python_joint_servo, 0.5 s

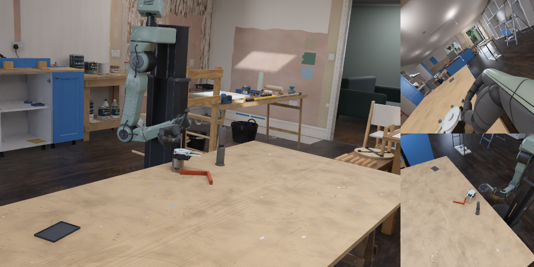R joints -108 -16 130 -77 -92 146, 221 371 115, 48 83 -28, 87 -50 0, 0, tips 22 47 128, 25 64 131, 9 54 76, -14 52 67. Torso joints 505. Base. Camera 1704 1706 615, -76 -61 -22, -63 77 7
arm.servo_j([-1.885, -0.286, 2.271, -1.336, -1.603, 2.544])
arm.gripper.move(0.000)
arm.move_thumb(0.022, 0.047, 0.128)
arm.move_index(0.025, 0.064, 0.131)
arm.move_middle(0.009, 0.054, 0.076)
arm.move_ring(-0.014, 0.052, 0.067)
torso.move(0.505)
base.move(0.000, 0.000, 0.000)

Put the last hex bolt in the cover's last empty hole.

arm.servo_j([-1.887, -0.286, 2.271, -1.337, -1.603, 2.543])
arm.move_thumb(0.023, 0.053, 0.125)
arm.move_index(0.026, 0.058, 0.128)
arm.move_middle(0.009, 0.053, 0.076)
arm.move_ring(-0.014, 0.052, 0.068)
base.move(-0.006, 0.000, 0.000)
